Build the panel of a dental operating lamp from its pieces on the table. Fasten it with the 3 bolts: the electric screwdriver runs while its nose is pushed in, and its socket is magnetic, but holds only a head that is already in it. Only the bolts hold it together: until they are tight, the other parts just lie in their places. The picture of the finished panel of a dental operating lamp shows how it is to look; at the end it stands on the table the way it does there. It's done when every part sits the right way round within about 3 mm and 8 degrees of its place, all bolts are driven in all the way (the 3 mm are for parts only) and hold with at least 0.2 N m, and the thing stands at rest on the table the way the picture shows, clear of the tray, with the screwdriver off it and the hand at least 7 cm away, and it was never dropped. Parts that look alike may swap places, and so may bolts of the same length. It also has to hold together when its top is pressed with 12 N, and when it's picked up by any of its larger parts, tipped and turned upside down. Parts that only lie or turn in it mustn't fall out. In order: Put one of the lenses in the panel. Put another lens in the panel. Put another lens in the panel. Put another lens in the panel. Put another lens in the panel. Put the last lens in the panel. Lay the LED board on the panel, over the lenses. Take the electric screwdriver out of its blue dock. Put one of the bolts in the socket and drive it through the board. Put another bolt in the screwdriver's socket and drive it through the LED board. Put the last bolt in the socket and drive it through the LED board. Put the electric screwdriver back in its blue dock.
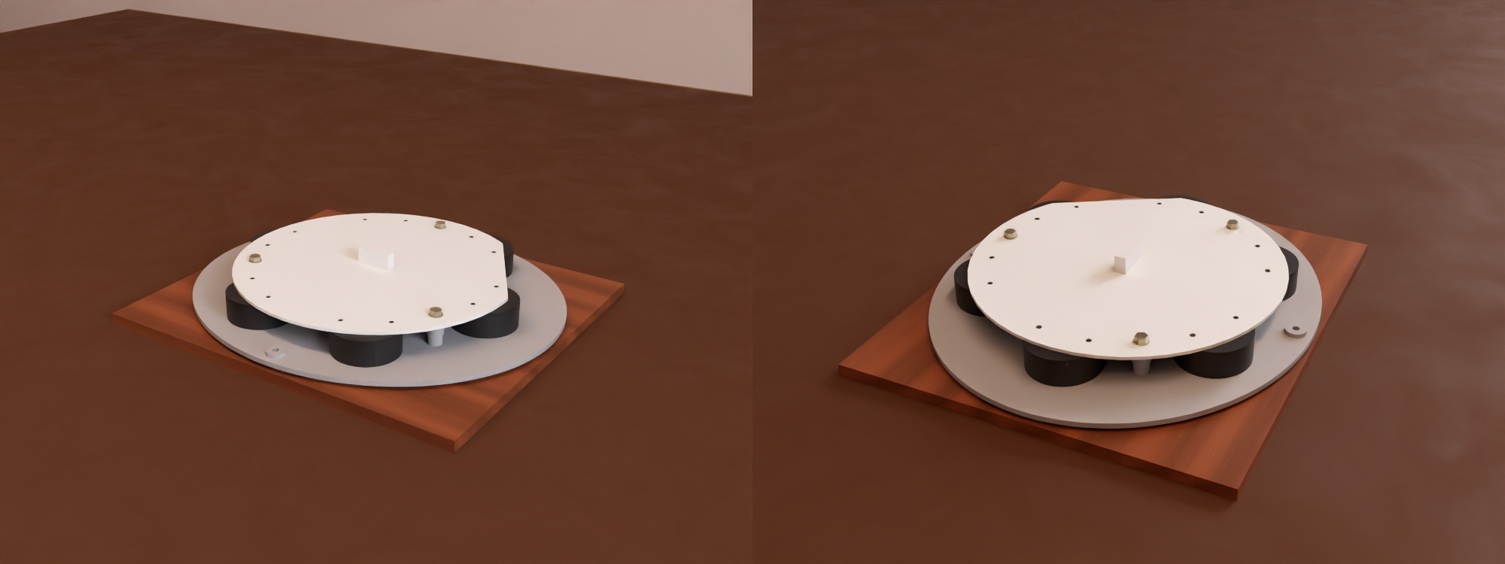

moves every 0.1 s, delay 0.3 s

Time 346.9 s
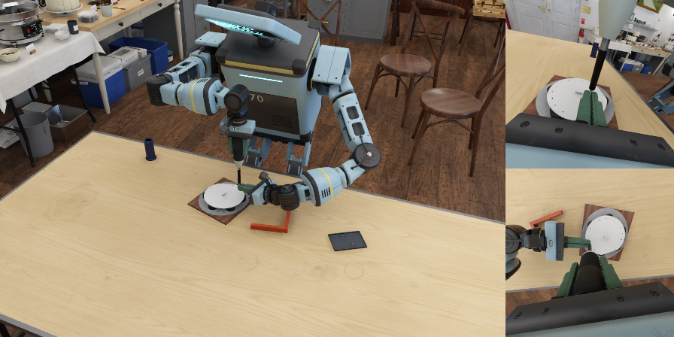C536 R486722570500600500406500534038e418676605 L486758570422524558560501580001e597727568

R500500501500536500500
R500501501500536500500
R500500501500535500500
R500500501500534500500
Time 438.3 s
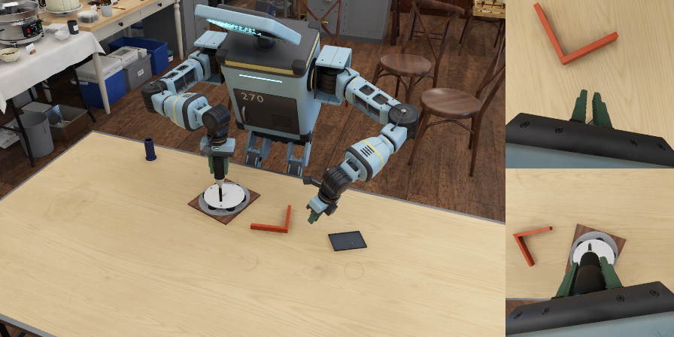C536 R469733558500600500401500513038e412684609 L552766530476595517575507566012e622687563

L538507480492503489500
L530506484493503491500
L522507488496502494500
L515509491498501497500
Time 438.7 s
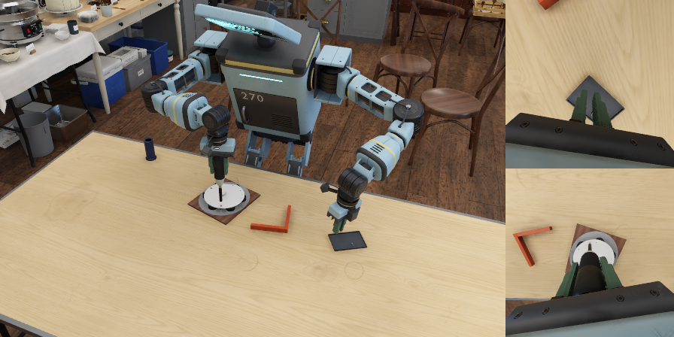C536 R469733558500600500401500513038e412684609 L572768519493600505579503561012e627684566

L508508495
L503504498
L500501500
hold
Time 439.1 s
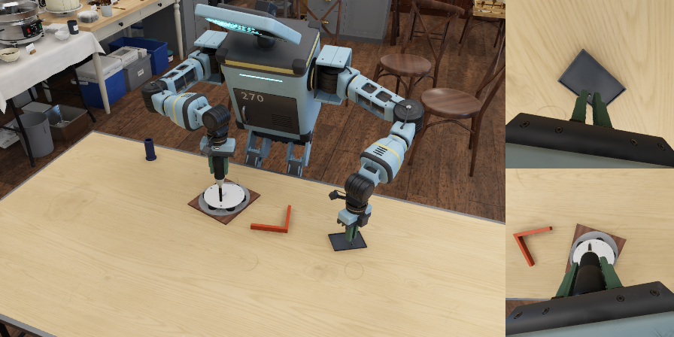C536 R469733558500600500401500513038e412684609 L581772514500600499581500559012e627685567

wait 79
L500502500
L500505500
L500508500
L501510500
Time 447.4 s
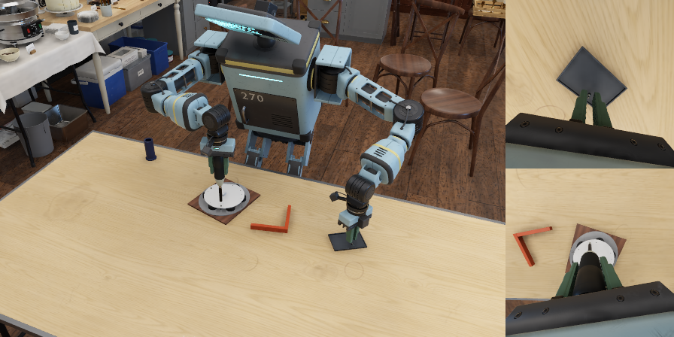C536 R469733558500600500401500513038e412684609 L581772514500600499581500559012e627685567

L501509500500499500500
L500505500
L500502500
hold
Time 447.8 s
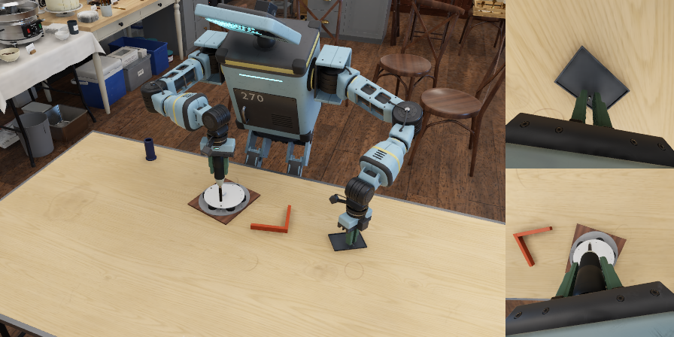C536 R469733558500600500401500513038e412684609 L581775514500600499581500559012e627687566

hold
L500500500500500500488
hold
hold
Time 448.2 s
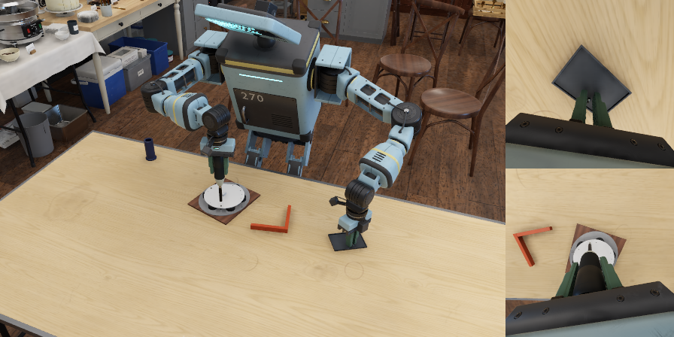C536 R469733558500600500401500513038e412684609 L581777514500600500580500560012e626687566

hold
hold
hold
hold
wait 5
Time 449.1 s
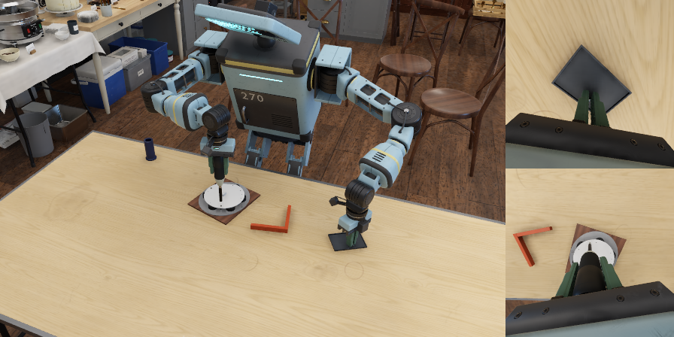C536 R469733558500600500401500513038e412684609 L581777514500600500580500560006e626687566

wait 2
L500498503
L499496507
L498497510
L498501512
L499503508
L499503503500500500514
L500501500500500500506
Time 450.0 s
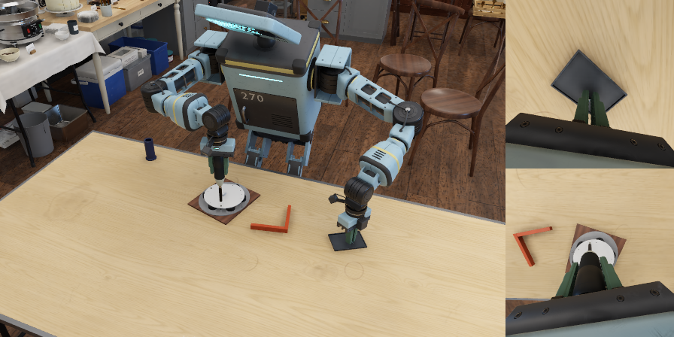C536 R469733558500600500401500513038e412684609 L581776517500600499580500560006e628687568

L500500500
L501496499
L501492498e501494499
L504492494
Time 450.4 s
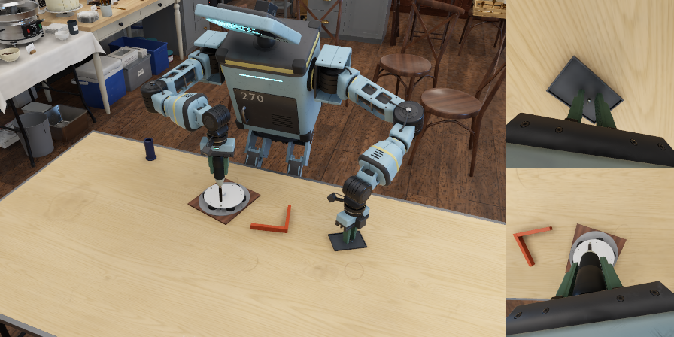C536 R469733558500600500401500513038e412684609 L580777519500600499580500560019e628687568

L509494489
L508496490
L504499496
L501500499
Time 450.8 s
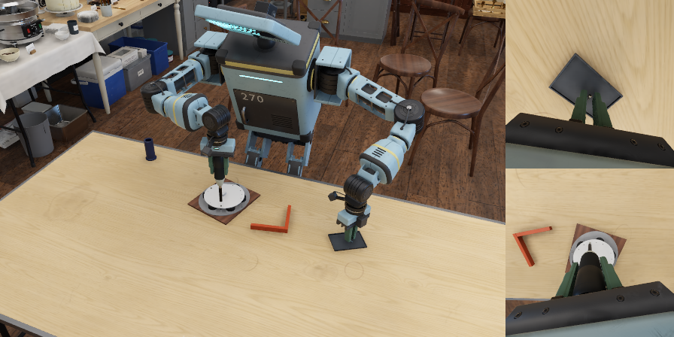C536 R469733558500600501401500513038e412685609 L581775517500600499580500560012e629685568

hold
hold
hold
hold
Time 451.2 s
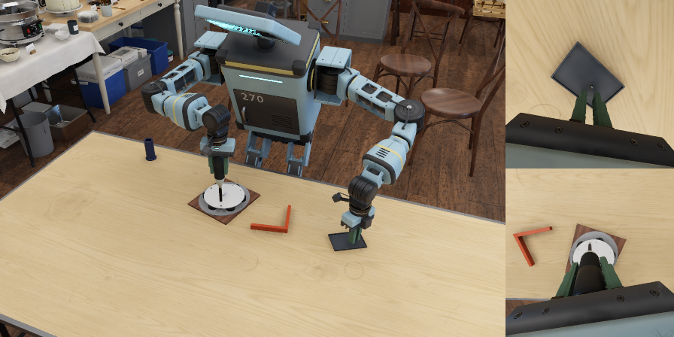C536 R469733558500600500401500513038e412685609 L583773514500600499580500560012e628685568

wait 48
L500500500500501500503
L500502500500503500500
L500505500500505500500
L500508500500505500500
L500508499500504500503
L500505499500503500495
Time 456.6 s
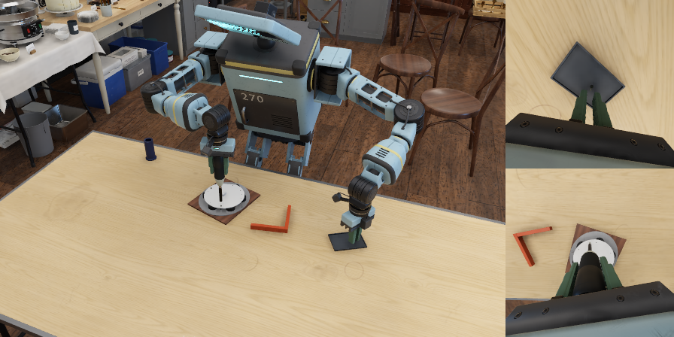C536 R469733558500600500401500513038e412685609 L583774514500600499582500558012e628685567

L500502500
hold
L500500501500500500490
hold
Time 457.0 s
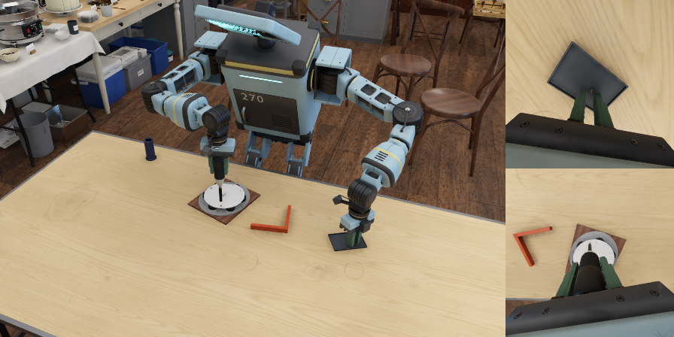C536 R469733558500600500401500513038e412685609 L583777514500600500585500553014e627686567

hold
hold
hold
hold
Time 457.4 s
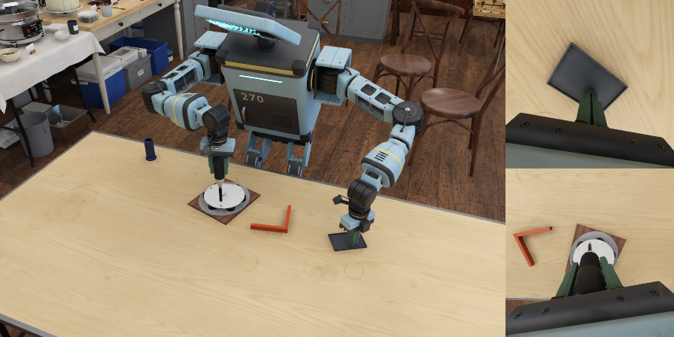C536 R469733558500600500401500513038e412685609 L583777514500600500585500552002e627686567

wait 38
L500498500
L500492500500499501500
L499482501501499502500
L496470503502500503500
L487466507504499506500
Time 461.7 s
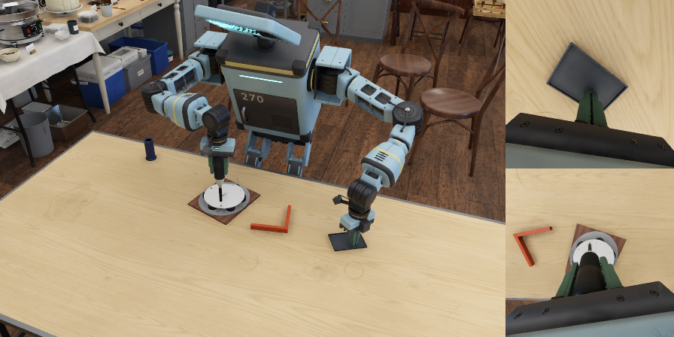C536 R469733558500600501401500513038e412685609 L583776514500600500585500553002e628686567

L472472515508498511500
L461483521510498514500
L455494523510498515500e494500495
L453499524510498515500
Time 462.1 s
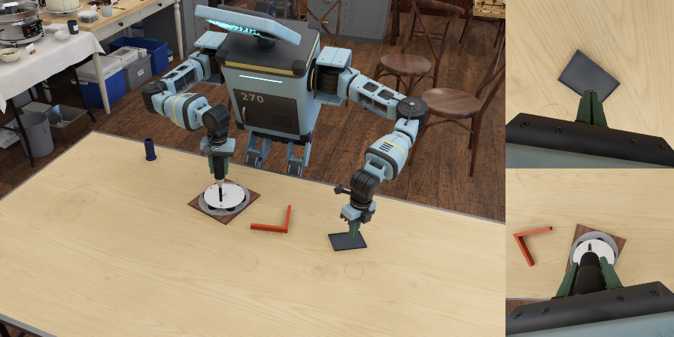C536 R469733558500600500401500513038e412685609 L581765516495600503584503554002e630683569

L453499524511498514500
R500498501 L454499525511497514500
R500492501 L453498525510497514500
R500484501 L454499526510498514500
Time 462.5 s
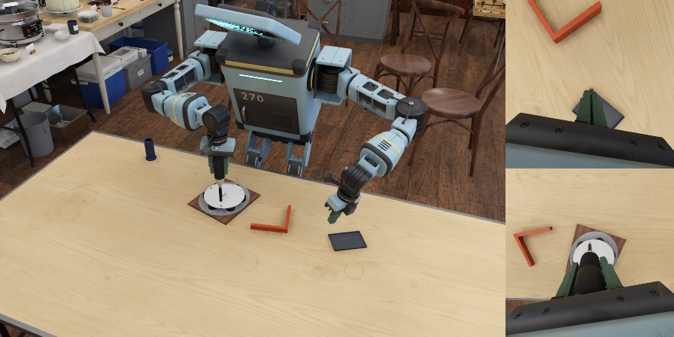C536 R469733558500600500401500513038e412684609 L562761526473595517581512557002e628683568

R502477503 L454499524510498514500e488511492
R506475506 L455499523511498514500
R513479512 L455499522511498514500
R519484517 L454499522511498514500
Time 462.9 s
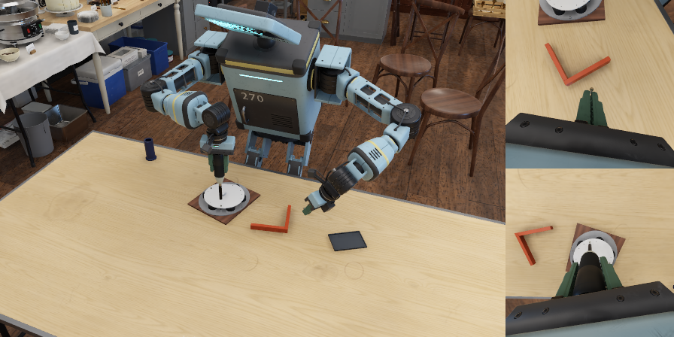C536 R469730558500600501401500513038e412683609 L541760538454583531576518563002e624688565

R522489520 L454499524511499514500
R520492520e505489497 L455498525510499514500e481521495
R518494518e504485498 L455496524511498514500
R514495513 L455495524512498514500
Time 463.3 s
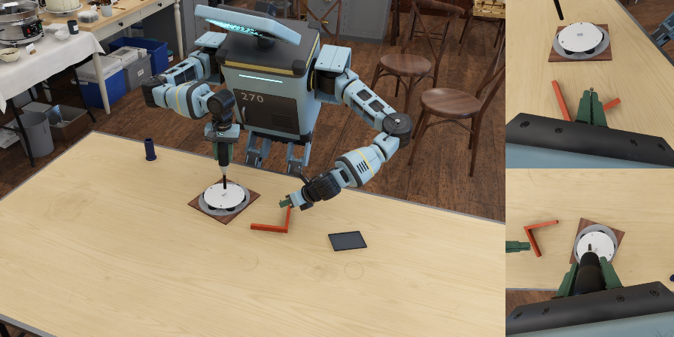C536 R474721563500600500401500513038e413679608 L521760548437566542570522568002e617696561

R507497506 L456496525511499514500
R502499501 L461498524510499512500
R500499500 L468498520508499510500
L477498515506499507500
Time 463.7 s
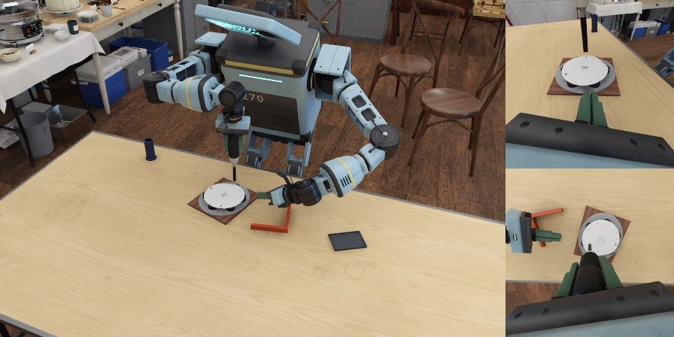C536 R482719571500600500401499513038e415674607 L501758559425543551563524574002e608706560

L488499509
L495500504501500501500
L498500501
hold
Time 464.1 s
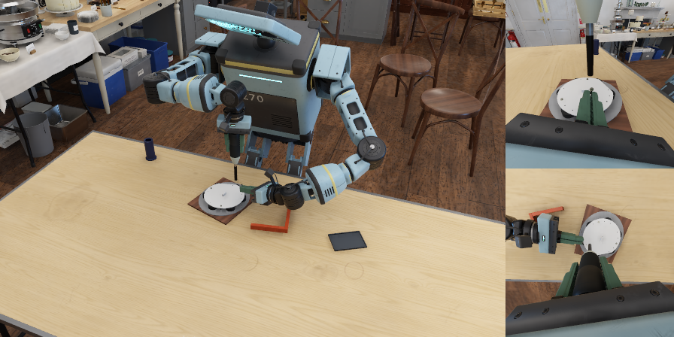C536 R483719571500600501401500513038e416675606 L487758568420525554559523577002e599717562

L500499500
hold
hold
hold
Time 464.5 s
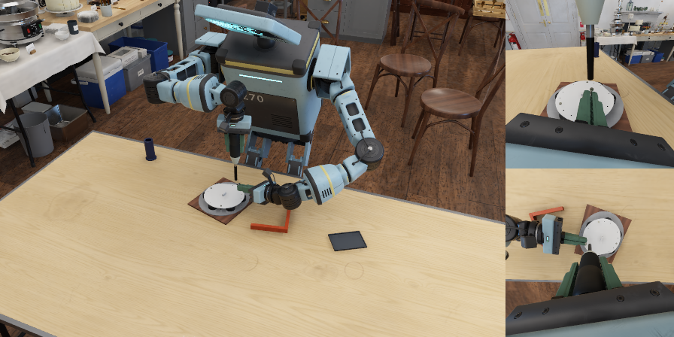C536 R483719571500600501401500513038e416675607 L485758569419523554559523578002e598718562

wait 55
R503500498
R507502496 L500501500
R507504496
R504504497
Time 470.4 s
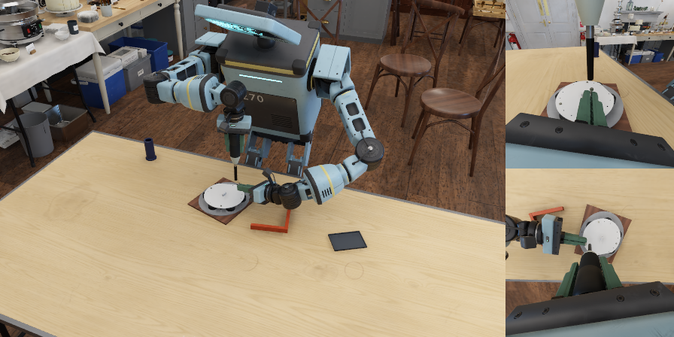C536 R483719571500600500401500513038e416675607 L485757569419523554559523578002e598718562

R501503498
R501502499 L500499501
R500501500 L500500501
R500501501 L500500500
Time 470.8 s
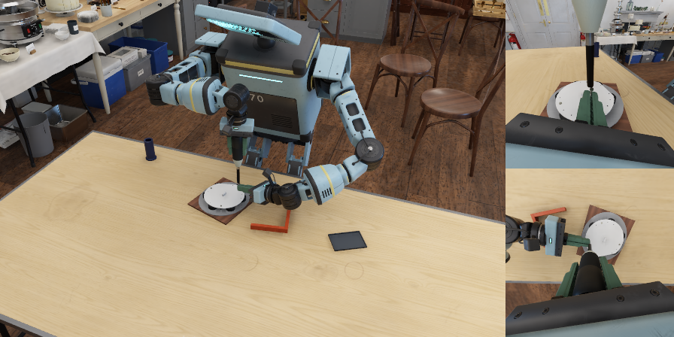C536 R485721569500600501401500513038e418675605 L485758569419523554559523578002e598718562

hold
R500501501
R501500501
R501500502
